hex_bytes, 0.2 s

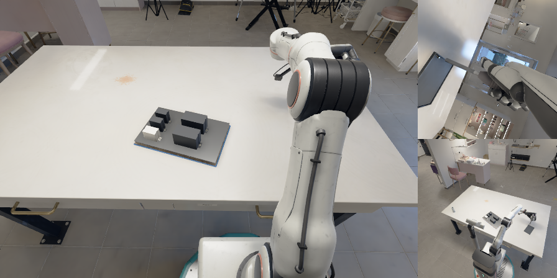R 498 430 583, 62 36 -70, 73 4 68, 0, tips 93 135 113, 31 45 97, 8 45 81, -16 45 72, -41 60 63. Base. Head 0 50. Camera 592, 0 77 64, 100 0 0

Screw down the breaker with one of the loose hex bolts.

7CF84F935805A19772FFF800800800800800800800800800800800800800800800800800800800800
